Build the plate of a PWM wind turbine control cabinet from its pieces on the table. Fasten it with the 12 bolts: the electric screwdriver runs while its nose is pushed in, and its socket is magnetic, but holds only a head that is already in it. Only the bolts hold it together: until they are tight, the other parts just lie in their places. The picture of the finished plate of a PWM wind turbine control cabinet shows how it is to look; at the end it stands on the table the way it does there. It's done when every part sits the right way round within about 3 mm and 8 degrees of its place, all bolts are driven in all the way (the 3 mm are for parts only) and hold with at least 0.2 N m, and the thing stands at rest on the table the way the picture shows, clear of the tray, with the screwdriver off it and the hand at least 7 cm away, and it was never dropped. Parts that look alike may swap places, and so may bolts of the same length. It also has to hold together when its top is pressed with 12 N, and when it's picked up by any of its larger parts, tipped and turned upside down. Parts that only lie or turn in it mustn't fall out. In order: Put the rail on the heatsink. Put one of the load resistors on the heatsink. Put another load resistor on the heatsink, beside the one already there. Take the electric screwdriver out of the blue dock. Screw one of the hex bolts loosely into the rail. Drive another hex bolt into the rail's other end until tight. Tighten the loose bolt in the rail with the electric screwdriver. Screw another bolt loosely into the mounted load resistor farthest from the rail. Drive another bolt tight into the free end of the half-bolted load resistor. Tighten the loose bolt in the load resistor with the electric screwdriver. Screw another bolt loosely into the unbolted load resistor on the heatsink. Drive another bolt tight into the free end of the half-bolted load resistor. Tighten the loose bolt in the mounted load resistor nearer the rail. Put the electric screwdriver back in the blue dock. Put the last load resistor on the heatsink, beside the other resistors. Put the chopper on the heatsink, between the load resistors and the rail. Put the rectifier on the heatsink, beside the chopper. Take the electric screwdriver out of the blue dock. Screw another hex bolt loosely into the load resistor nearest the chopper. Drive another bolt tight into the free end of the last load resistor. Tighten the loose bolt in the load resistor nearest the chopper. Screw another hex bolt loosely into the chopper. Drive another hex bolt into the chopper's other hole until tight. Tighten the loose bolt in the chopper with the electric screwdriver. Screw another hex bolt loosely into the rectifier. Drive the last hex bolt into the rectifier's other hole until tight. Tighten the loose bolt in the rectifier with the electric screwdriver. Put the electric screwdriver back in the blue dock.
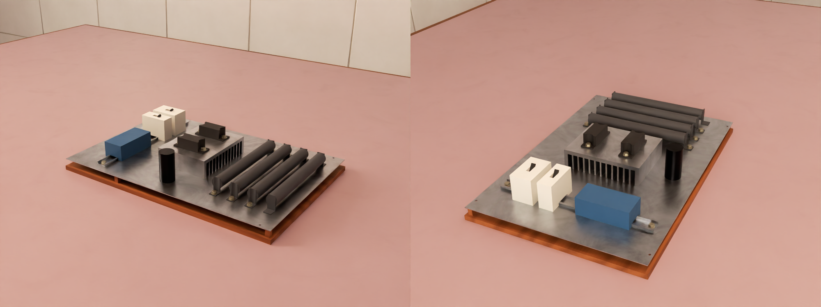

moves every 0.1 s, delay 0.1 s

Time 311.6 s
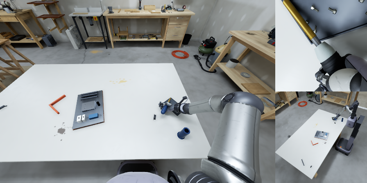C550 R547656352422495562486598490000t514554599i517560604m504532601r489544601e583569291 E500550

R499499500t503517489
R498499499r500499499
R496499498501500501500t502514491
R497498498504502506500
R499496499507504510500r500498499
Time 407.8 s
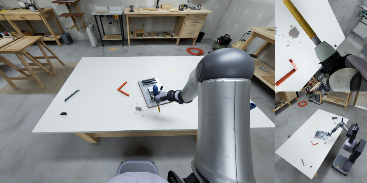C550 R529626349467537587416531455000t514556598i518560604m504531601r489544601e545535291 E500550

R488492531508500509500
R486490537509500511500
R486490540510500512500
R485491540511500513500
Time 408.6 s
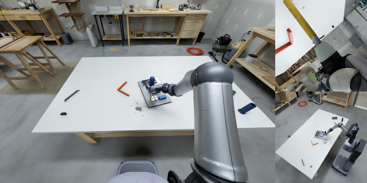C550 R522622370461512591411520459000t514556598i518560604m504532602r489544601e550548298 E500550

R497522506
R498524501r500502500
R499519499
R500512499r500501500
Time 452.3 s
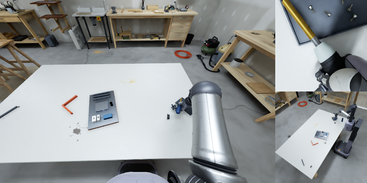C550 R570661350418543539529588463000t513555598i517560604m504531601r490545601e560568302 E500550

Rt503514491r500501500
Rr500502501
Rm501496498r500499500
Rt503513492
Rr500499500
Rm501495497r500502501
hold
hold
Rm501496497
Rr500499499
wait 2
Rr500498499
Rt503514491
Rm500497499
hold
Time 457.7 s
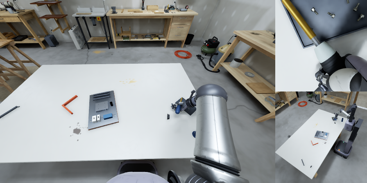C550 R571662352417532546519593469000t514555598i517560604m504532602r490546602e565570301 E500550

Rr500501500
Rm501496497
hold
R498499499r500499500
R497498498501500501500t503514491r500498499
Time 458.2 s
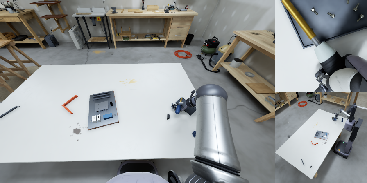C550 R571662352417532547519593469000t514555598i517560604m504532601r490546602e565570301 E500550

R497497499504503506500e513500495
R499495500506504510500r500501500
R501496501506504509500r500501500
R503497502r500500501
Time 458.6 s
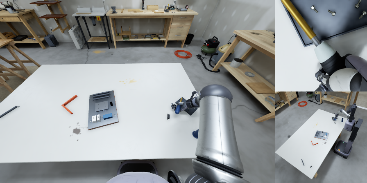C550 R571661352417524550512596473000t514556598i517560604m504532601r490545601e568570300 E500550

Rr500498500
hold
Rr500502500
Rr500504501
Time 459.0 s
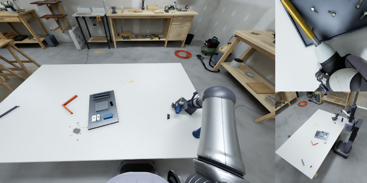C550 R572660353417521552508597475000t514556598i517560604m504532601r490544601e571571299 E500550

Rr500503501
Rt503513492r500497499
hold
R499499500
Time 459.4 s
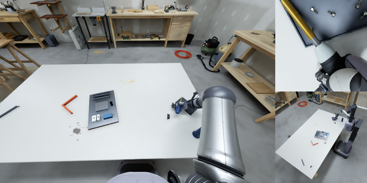C550 R572660353417520552508597475000t513555598i517560604m504532601r489546602e571571299 E500550

R497499499r500501500
R497497499502501504500r500503501
R498495499505503509500t504514491
R500494500506504511500r500499500
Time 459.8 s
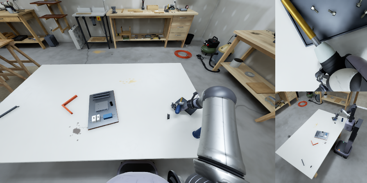C550 R571660352417518553506597476000t514555598i517560604m504532601r489546601e571571299 E500550

R502495501m500497499r501497499
R502497501
R501498501t503513492r501500500
Rr500501500
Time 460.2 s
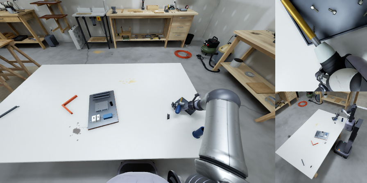C550 R572658353418509556497598481000t514556598i517560604m504532602r490544601e574572297 E500550

hold
Rt503514491r499500500
Ri500492499
Rr500499500
Rm501496497
R499499499r500501500
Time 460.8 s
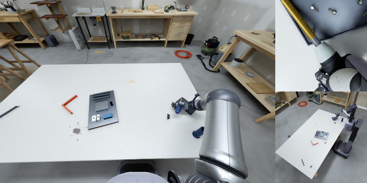C550 R572658353418508557497598481000t514555598i518560605m504532602r490545601e575573297 E500550

R497499498i500492498
R497497498503501504500r500501500
R498495499506504510500r500499500
R501494500507504510500
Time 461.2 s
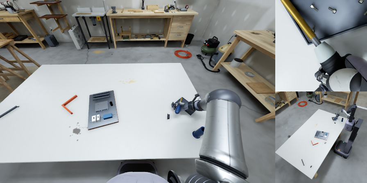C550 R571658352418506557495598482000t514556598i518560604m504531601r490546601e575572297 E500550

R503496501i499493499
R503497502502501503500
Rr500501500
hold
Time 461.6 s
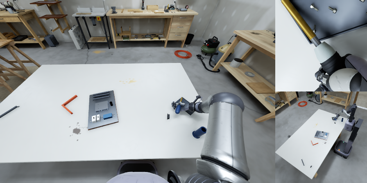C550 R572657353420496560486598488000t514556598i518560605m504531601r490545601e578575295 E500550

hold
Rr500499500
hold
hold
R499499500
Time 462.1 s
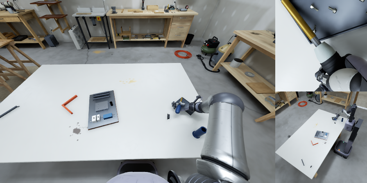C550 R572657353420496560486598488000t514556598i518560605m504531601r490545601e578575295 E500550

R498499499i500492498r500501500
R497499499501500501500
R498497499504503506500
R500495499507504510500m500497499r500499500
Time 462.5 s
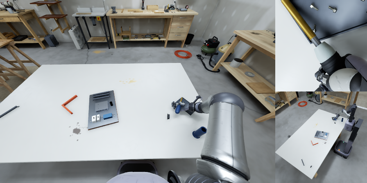C550 R572657353421495561485598489000t514556598i518560604m504531601r490546601e578575295 E500550

R502495500506504509500
R503496501
R502497501r500501500
hold
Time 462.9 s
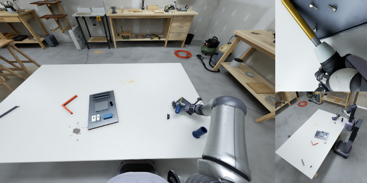C550 R573656353424484563476597495000t514556598i518560604m504532602r490545601e581578293 E500550

hold
Rt502513492i499493499r500497499
hold
Rr500498499
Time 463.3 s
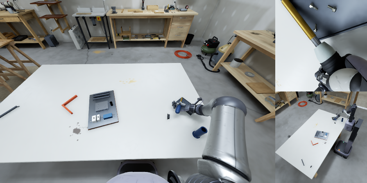C550 R573656353424484564475597495000t514555598i518560604m504532602r490545601e581578293 E500550

Rr500502501
R499499500t503514491r500503501
R498499499r500502501
R497499498502500502500r500499500
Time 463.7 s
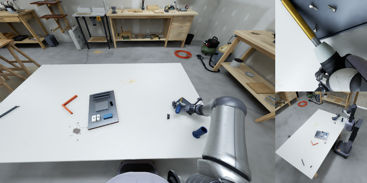C550 R573656353424484564475597495000t514555598i518560605m504532602r490546601e581578293 E500550

R498497498505503508500r500498499
R500496498506504511500t502513492
R503496500r500501500
R503497501503502504500m501496497r500501501
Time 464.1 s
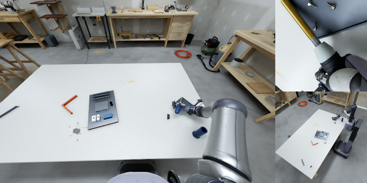C550 R573655353428475565468595501000t514555598i518560605m504532602r490544601e582580292 E500550

Rt502514491
Rr500499500
Rr500499500
Rr501500500
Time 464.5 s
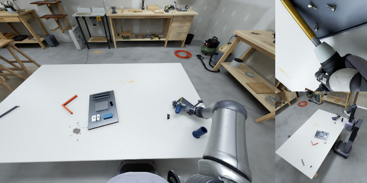C550 R574654353430472565466594503000t514556598i518560605m504531601r489545602e583581291 E500550

R499499500500499500500r500501500
Rt503513492
Rr500499499
Rr500498499
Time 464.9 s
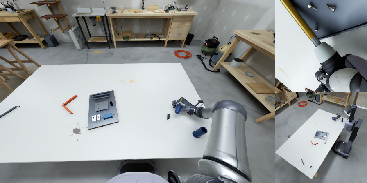C550 R574655353430472565465594503000t514555598i518560605m504531601r490546602e583582291 E500550

R499498500r500497499
R498498499t503514491
R496498498r500500501
R497498498503502504500i499492498r500502501
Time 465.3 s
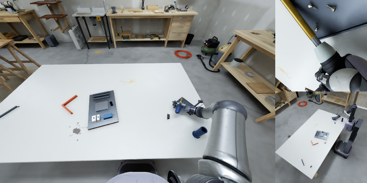C550 R574654353429472565465594503000t514555598i518560605m504531601r490544601e583582291 E500550

R499496498506504510500r500503501
R503496500506504510500m500497499
R505496501504503507500t503513492r500500499
Ri500493499r500497499
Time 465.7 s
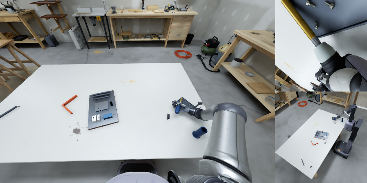C550 R574654353434463566458590509000t514556598i517560604m504532601r490547602e584584290 E500550

R501498501r501496499
Rr500498499
Rt503514491r500501501
Rr500503501
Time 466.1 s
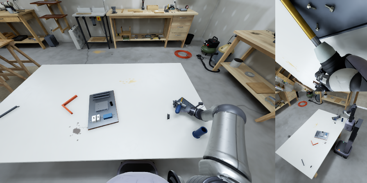C550 R575653354436461566456589510000t514555598i518560605m504532602r490545601e585586290 E500550

Rr500501501
hold
Rt502513492r500498499
Rr500500499
R499498500
R499497499r500499500
R499495498
R498492496
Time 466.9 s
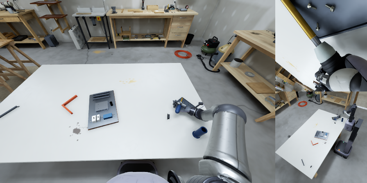C550 R575653353436461566456589510000t514555598i518560605m504532602r490545601e585585290 E500550

R497486494r500501500
R497481493r500502501
R498481493
R499484494r500499500
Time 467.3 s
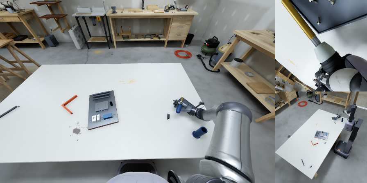C550 R574649352436461566456589510000t514555598i518560605m504532602r490546602e586581289 E500550

R499489496r500499499
R499491498499500500500
R498486499497503500500
R498477499494506501500r500499500
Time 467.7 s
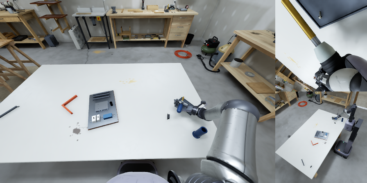C550 R574646351436461566456589510000t514555598i518560605m504532602r490545601e586577289 E500550

R497463499490510501500e504451489
R496452498486512502500
R496447498484514503500r500501500
R498450499483516503500r500502501
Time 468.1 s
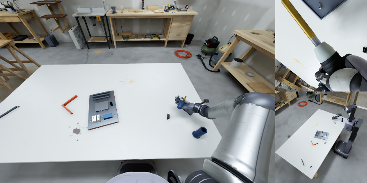C550 R574635351444468577455589505000t514555598i518560605m504532602r490544601e587564286 E500550

R502461501482517504500m501496497
R506472504482517506500r500499500
R509483507483517507500
R511490509483517507500r500499499
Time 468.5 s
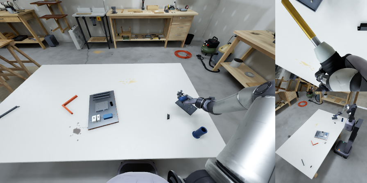C550 R576624352461482590451587496000t514555598i518560605m504531601r490546602e583546281 E500550

R511493511483517508500t503514491r500501500
R511494511483517508500r500501500
R511495511483517509500r500499500
R511496511484517510500t503513492r500498499
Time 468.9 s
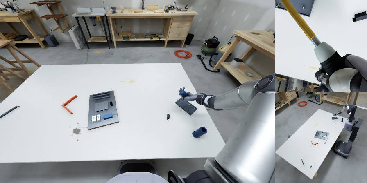C550 R580623356480497598442581490000t514556598i518560605m504531601r490546601e579541281 E500550

R512496512485517511500i499492498
R512496513486517512500r501500500
R512497513486517513500
R512497512486517513500t503514491
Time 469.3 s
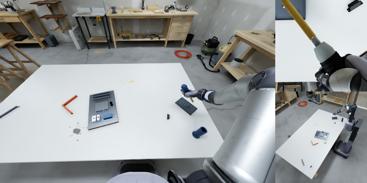C550 R585623360498512599431571490000t514555598i517560604m504531601r490544601e575539283 E500550

R511497512487517513500r500499500
R511498512487517514500m500497499
R510501511487517514500
R509507510488517514500r499501500
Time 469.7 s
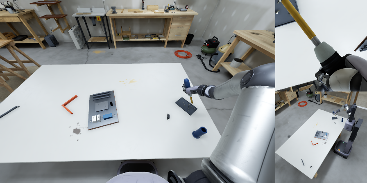C550 R589623364513527595419559494000t514556598i517560604m504532601r490544601e572539285 E500550

R507518508489517514500
R504528506490516515500
R502532503492514513500
R501531501494511511500t503513492r500499500
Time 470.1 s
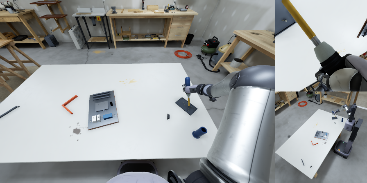C550 R592630367524541588411545504000t514556598i517560604m504532602r489545601e571543289 E500550

R499522499496507507500i500493499
R499512498
Rr500501500
R498500498r500502501
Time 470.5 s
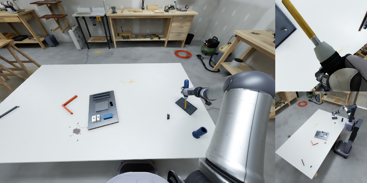C550 R592637367528547584408538509000t514555598i518560605m504532602r489544601e572549291 E500550

hold
Rt502514491r500499500
Rr500499499
hold
R499498499r500501500
Rt502513492r501500500
Rr501498500
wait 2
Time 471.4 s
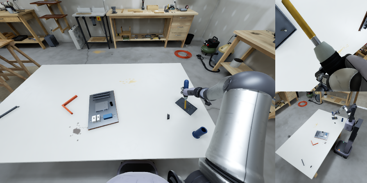C550 R592637367528547584408538509000t514555598i518560605m504532602r490545601e572550291 E500550

Rr499502501
Ri499492498r499504501
hold
Rr500501500
Rt502514491i500493499r501497499
Rr501496498
